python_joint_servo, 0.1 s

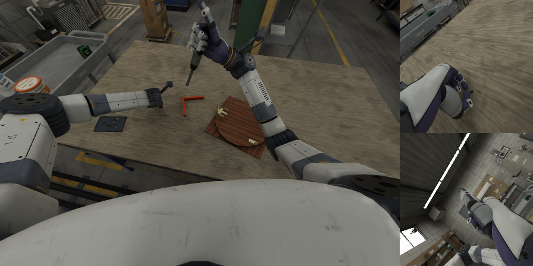R joints 37 19 -22 92 139 -52 13, 531 -35 425, -53 76 38, 85 42 32, 0, tips 68 94 79, 22 37 68, 6 32 60, -11 29 58, -27 37 69. L joints 76 28 -108 81 36 -65 120, 661 154 11, 15 -16 -97, -78 -63 -2, 0, tips 17 -38 106, 19 -56 108, 6 -43 74, -10 -40 66, -21 -39 60. Torso joints 674. Base. Camera 117 -9 608, 49 -6 -87, -13 -99 0
right.servo_j([0.640, 0.332, -0.379, 1.604, 2.419, -0.900, 0.223])
right.gripper.move(0.000)
right.move_thumb(0.068, 0.094, 0.079)
right.move_index(0.022, 0.037, 0.068)
right.move_middle(0.006, 0.032, 0.060)
right.move_ring(-0.011, 0.029, 0.058)
right.move_little(-0.027, 0.037, 0.069)
left.servo_j([1.334, 0.481, -1.881, 1.420, 0.636, -1.127, 2.100])
left.gripper.move(0.000)
left.move_thumb(0.017, -0.038, 0.106)
left.move_index(0.019, -0.056, 0.108)
left.move_middle(0.006, -0.043, 0.074)
left.move_ring(-0.010, -0.040, 0.066)
left.move_little(-0.021, -0.039, 0.060)
torso.move(0.674)
base.move(0.000, 0.000, 0.000)

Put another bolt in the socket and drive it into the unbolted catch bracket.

right.servo_j([0.641, 0.334, -0.379, 1.606, 2.418, -0.900, 0.223])
right.move_thumb(0.064, 0.096, 0.080)
right.move_index(0.022, 0.038, 0.064)
right.move_middle(0.005, 0.036, 0.056)
right.move_ring(-0.012, 0.032, 0.055)
right.move_little(-0.027, 0.038, 0.066)
left.servo_j([1.317, 0.470, -1.880, 1.398, 0.622, -1.114, 2.104])
left.move_middle(0.006, -0.044, 0.073)
left.move_little(-0.021, -0.039, 0.059)
